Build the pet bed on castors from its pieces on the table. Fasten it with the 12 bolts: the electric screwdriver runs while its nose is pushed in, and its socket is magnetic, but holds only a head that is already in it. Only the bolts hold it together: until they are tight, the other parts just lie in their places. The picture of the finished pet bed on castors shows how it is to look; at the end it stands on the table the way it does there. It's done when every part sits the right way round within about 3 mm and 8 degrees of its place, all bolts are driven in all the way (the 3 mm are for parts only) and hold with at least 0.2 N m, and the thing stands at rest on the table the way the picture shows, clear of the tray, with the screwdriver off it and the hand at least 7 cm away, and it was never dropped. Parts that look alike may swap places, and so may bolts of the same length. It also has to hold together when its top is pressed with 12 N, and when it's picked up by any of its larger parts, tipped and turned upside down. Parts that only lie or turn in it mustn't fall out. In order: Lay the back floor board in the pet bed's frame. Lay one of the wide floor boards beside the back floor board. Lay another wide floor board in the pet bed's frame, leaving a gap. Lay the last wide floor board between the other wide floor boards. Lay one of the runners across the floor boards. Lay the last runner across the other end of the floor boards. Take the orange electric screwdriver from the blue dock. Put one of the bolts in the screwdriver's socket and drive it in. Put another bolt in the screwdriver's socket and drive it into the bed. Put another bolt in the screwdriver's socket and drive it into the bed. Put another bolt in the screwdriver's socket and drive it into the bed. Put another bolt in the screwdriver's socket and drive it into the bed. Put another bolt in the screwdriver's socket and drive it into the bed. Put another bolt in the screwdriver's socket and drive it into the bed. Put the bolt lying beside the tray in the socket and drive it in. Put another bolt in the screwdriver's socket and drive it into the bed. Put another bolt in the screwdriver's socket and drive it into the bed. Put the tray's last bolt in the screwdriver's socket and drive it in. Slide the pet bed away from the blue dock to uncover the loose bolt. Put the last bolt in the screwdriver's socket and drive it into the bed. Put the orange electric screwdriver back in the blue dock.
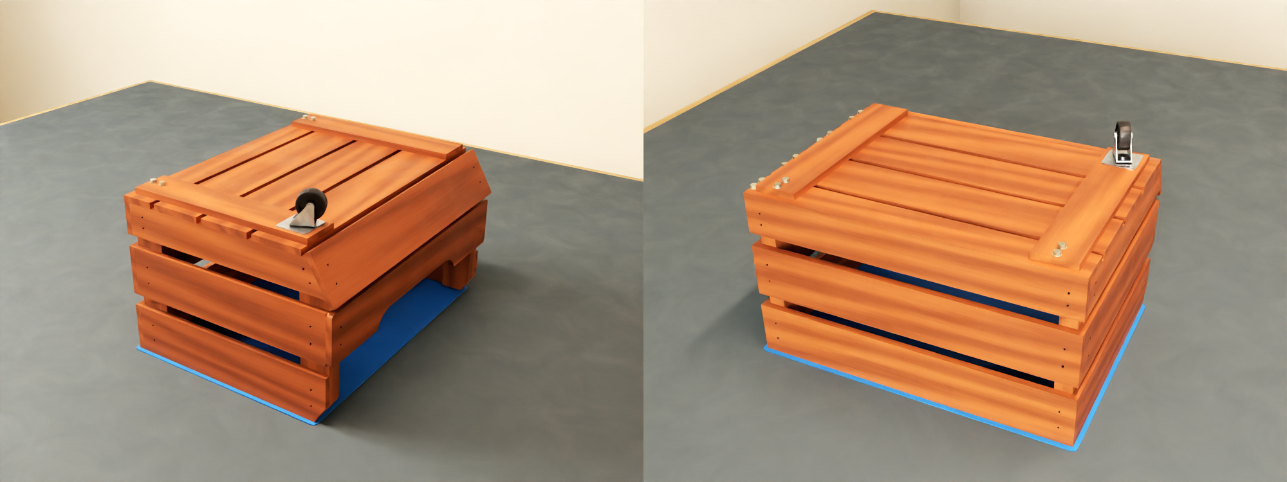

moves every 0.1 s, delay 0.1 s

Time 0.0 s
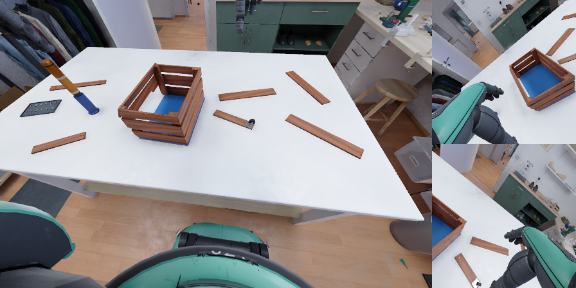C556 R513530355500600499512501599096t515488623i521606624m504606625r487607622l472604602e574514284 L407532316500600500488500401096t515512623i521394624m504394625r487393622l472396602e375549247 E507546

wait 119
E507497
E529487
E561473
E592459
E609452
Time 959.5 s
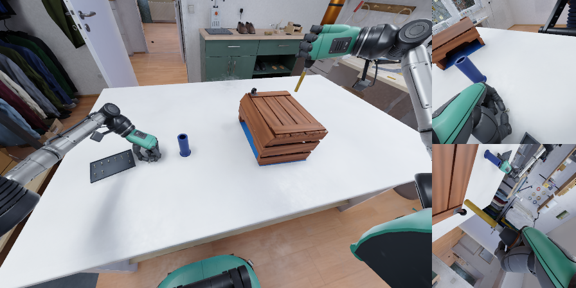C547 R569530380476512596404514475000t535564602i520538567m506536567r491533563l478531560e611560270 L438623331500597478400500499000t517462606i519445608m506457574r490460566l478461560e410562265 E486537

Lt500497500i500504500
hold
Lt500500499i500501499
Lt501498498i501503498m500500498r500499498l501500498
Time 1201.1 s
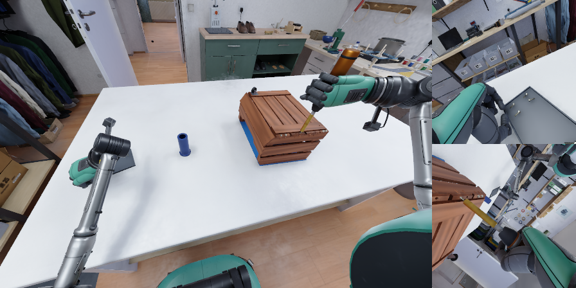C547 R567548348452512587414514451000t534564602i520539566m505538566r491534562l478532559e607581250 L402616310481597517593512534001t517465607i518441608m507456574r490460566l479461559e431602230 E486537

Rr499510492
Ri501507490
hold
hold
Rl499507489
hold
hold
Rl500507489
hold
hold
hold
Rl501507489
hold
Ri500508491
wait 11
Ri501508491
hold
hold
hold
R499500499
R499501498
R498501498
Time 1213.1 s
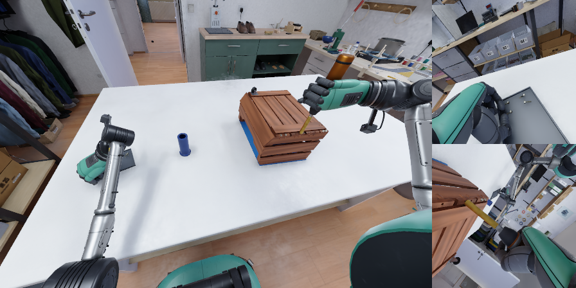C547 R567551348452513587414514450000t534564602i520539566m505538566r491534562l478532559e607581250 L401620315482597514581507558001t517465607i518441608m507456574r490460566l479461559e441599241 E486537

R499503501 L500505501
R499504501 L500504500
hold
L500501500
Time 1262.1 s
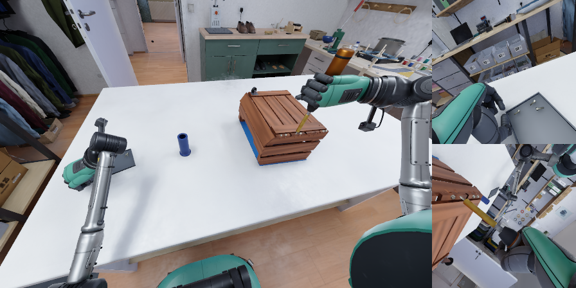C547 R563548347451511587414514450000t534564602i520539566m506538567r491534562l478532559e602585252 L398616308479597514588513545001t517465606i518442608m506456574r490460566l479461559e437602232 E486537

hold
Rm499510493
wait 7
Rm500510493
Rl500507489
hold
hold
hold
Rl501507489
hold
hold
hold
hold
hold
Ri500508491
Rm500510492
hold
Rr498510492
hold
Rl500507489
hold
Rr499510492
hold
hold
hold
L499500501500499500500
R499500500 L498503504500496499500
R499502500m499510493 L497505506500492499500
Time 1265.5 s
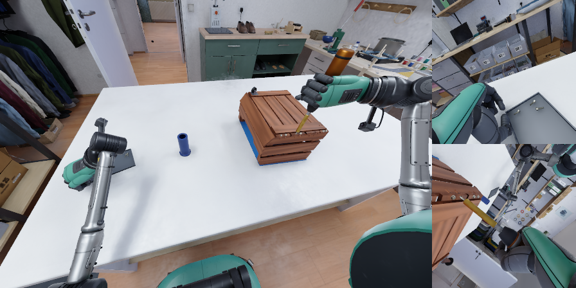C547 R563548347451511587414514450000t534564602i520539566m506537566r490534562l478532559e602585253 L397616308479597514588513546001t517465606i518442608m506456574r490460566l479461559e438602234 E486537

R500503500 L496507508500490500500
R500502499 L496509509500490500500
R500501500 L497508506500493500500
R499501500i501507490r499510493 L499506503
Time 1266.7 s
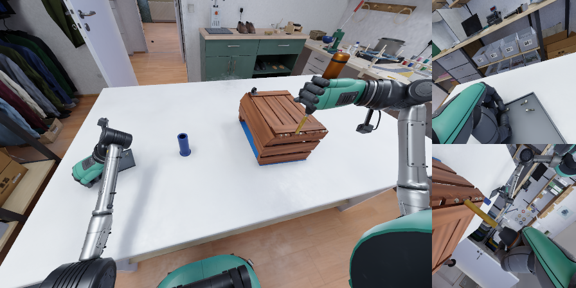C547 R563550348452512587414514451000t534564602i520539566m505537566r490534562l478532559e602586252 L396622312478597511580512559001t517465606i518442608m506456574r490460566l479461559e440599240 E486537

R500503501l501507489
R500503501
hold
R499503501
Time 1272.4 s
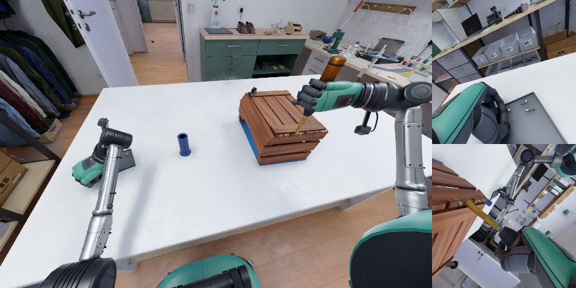C547 R563552348452513587414514451000t534564602i520539566m506538566r491534562l478532559e602586252 L396622312478597511580512559000t517461607i519447608m506456574r490460566l479461559e440599240 E486537

Lt501498498i501504498m500500497r500500497l500500498
Ll501500497
Lt500496498i500505497m500500497r500500497
Lm500500497r500500497l501499497
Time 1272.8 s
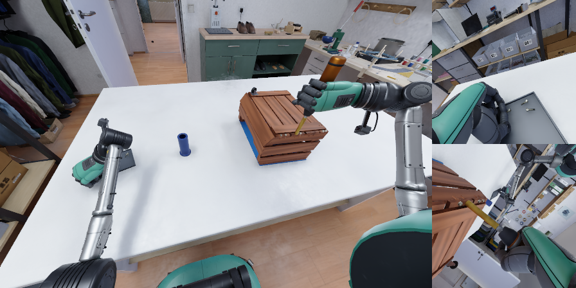C547 R563552348452513587414514451000t534564602i520539566m506538566r491534562l478532559e602586252 L396622312478597511580512559000t518461606i520448608m506456571r490460563l479461557e440599240 E486537

Rr499510493 Li500504498m500500497r500500497
Lm500500497r500500497l500500498
Lt500496498m500500497r500500497l500500498
Lm500500497r500499498
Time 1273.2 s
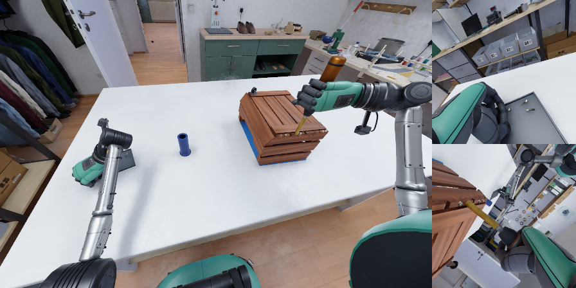C547 R563552348452513587414514451000t534564602i520539566m506538566r491534562l478532559e602586252 L396622312478597511580512559000t518461606i519448608m506456567r490460559l479460554e440599240 E486537

Lm500500497
Rr498510492 Li501504497r500499499l500499499
Lr499499499e525499504
hold
Lr500499499
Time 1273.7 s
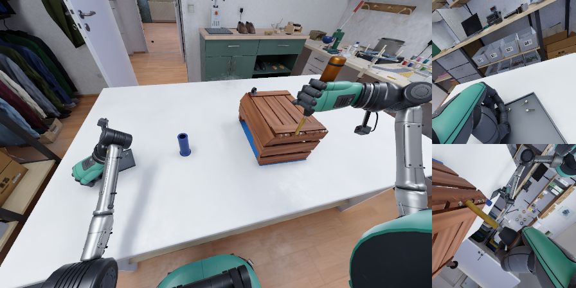C547 R563552348452513587414514451000t534564602i520539566m506538566r490534562l478532559e602586252 L397622312478597511580511559000t517460606i519448608m506456565r490459558l479459553e446599241 E486537

Rl500509487 Lm500499500r500499499
hold
hold
Rr499510493
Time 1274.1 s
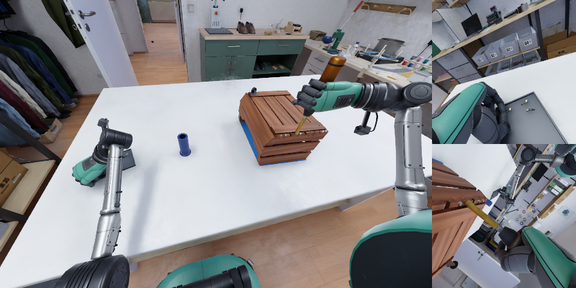C547 R563552348452513587414514451000t534564602i520539566m506537566r490534562l478532559e602586252 L396622312478597511580512559000t517461606i519448608m506455565r490458557l479459552e446599241 E486537

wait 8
Rr500510493l500510488
hold
hold
hold
hold
hold
Rr499510493
hold
hold
hold
Rr498510493
Ri500508491
L500500501
R500502501 L500499501e495500500
R500500501 L500495501
R500498500 L500490500e490500500
R501497499 L498484499503502499500e486501497
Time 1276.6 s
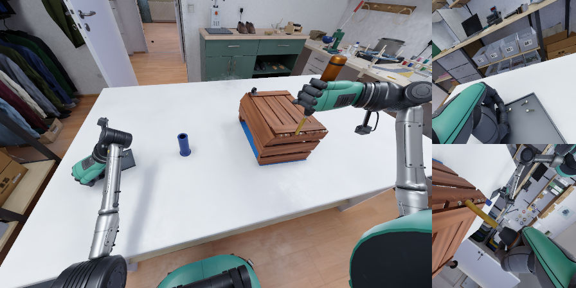C547 R563551348452513587414514451000t534564602i520539566m506537566r490534562l478532559e602586252 L397620312477597511580512559000t517461606i519448607m506455565r490458557l479459552e444599241 E486537

R501496499i501508491l499509488 L494479497506505498500
R500494499r499510492 L489476495511509497500e484506484
R500491499 L485476493515512495500
R496488499 L484477492518515494500
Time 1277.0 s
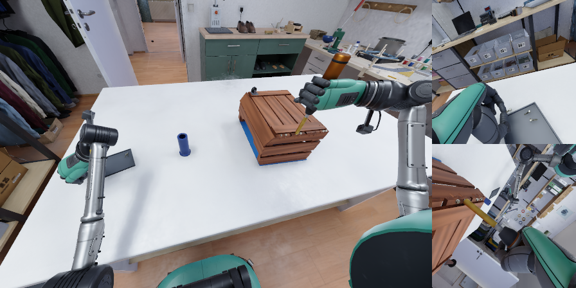C547 R563549347452512587414514451000t534564602i520539566m506537566r490534562l478532559e602586252 L393610311484595527587500550000t517461606i519448607m506455565r490458557l479459552e437601234 E486537

R491486500 L486478493519516494500e490508470
R481485502500501499500 L490480495519516495500e483506468
R467485504500502499500 L496482499519516495500i501503499e478504467
R457485504500502500500m499510493 L502485503519516495500e477502466
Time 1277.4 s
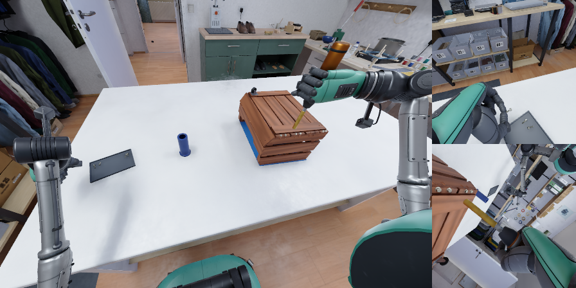C547 R555544348454511588413514452000t534564602i520539566m506537566r490534562l478532559e602584255 L389602310501584554595483526000t517461606i519448607m506455565r490458557l479459552e431604222 E486537

R452484504499503500500r499510493 L506486506519516495500t501496498i500503499e481500467
R450484504499503500500 L509487507519516494500
R449485504500503500500l500510489 L511489509519516494500
R449488504500502500500 L515493513520516494500e507503479
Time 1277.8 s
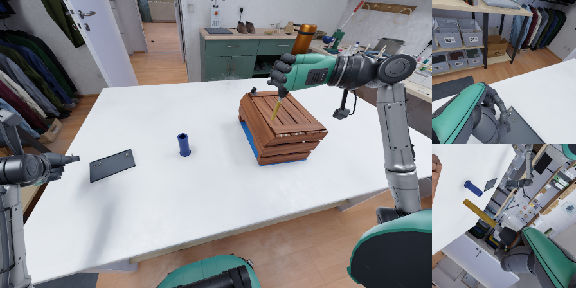C547 R535538351457512590411514456000t534564602i520539566m505537566r491534562l478532559e603580263 L394595314521566572596472497000t517461606i519448608m506455565r490458557l479459552e428605211 E486537

R449490505500502500500 L520497517520517494500e501501478
R449493505500503500500m500510493 L524500521520517494500
R449496504500503500500l500509488 L526502523520516494500
R449499504500502501500 L528503525520516493500i501503498
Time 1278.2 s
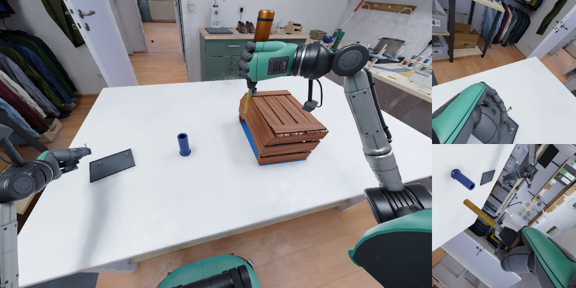C547 R514535353461512591410515460000t534564602i520539566m505538566r491534562l478532559e598575274 L404593323544542579589470466000t518460606i519449607m506455565r490458557l479459552e429605204 E486537

R449501504500502501500e468504525 L529504526520517494500i500503498
R448502504500503500500 L530504526520517494500
R448502504500503500500 L529504526520517494500i500503499
R449502504500503500500 L528504526520516494500
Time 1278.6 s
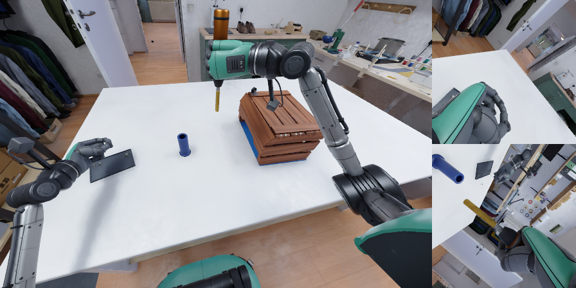C547 R493536356465512593408515464000t534564602i520539566m505538566r491534562l478532559e584576284 L418593334566515573575476438000t518460606i519449607m506455565r490458557l479459552e426604204 E486537

R451502504499502500500e457504517 L526505525519515494500e476492515
R452503504499502500500 L525506524517515494500e495498526
R451505504500502500500 L525505526517515495500
R450508504500503500500 L526500524517514495500e524504541
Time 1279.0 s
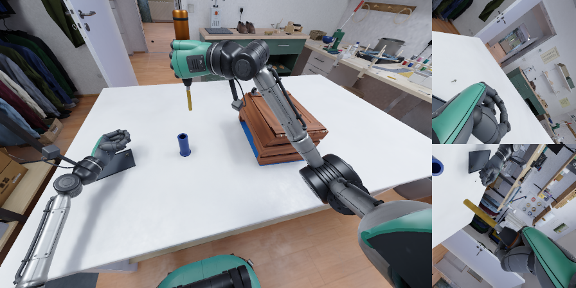C547 R472538358469512594407515467000t534564602i520539566m505538566r491534562l478532559e567577290 L429594344581492558557489419000t518460606i519450607m506455565r490458557l479459552e423603214 E486537

R450512505500503500500 L521494518514510496500e513499532
R450515504499503500500m500510493r499510492 L513490510509506498500
R450515503499502500500e467494504 L505489504504503499500e496497507
R450516503500502500500e475485509 L502490500
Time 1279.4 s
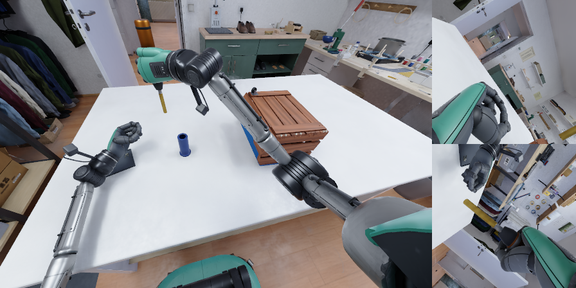C547 R452544360473512595405514471000t534564602i520539566m505538566r491534562l478532559e550577292 L435591349586480547548500412000t518460606i519450607m506455565r490458557l479459552e427603223 E486537

R451516504500503500500e478479512 L500493500
R456516504 L501496500
R465514503500501500500l499509488 L500498500
R476511502500501500500
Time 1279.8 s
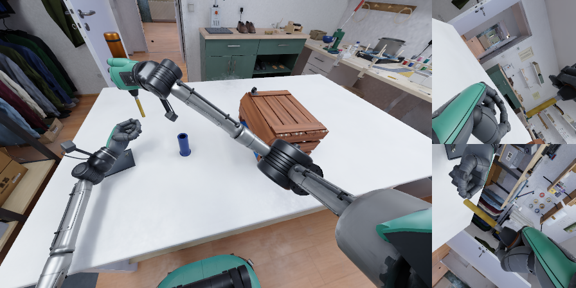C547 R434550362476512596404515475000t534564602i520539566m505538566r491534562l478532559e540571294 L435589348586481547548499412000t518460606i519450607m506455565r490458557l479459552e425602223 E486537

R488507500
R496504500
hold
hold
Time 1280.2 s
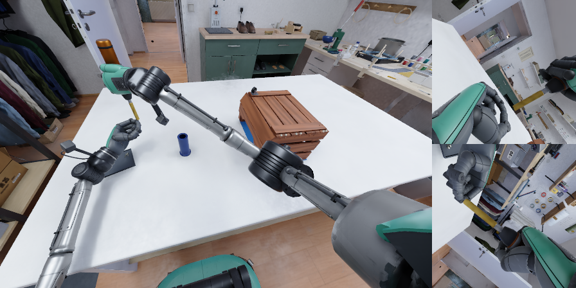C547 R431553363477511597404515475000t534564602i520539566m505538566r491534562l478532559e537571293 L435589349586481547548499412000t518460606i519450607m506455565r490458557l479459552e425602223 E486537

hold
R501499499499500500500
R501499499
Rl500509488
hold
hold
hold
hold
hold
Rr499510493
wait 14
Rr498510492
hold
hold
hold
R500498499
R500495499
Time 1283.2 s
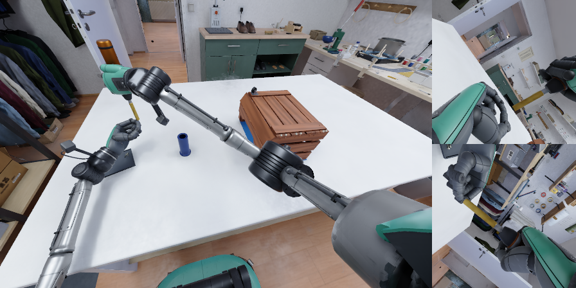C547 R431553363477512597404515475000t534564602i520539566m505538566r490534562l478532559e537571293 L435589349586481547548499412000t518460606i519450607m506455565r490458557l479459552e425602223 E486537

R501490500
R504485500
R511480501r499510493
R522475502
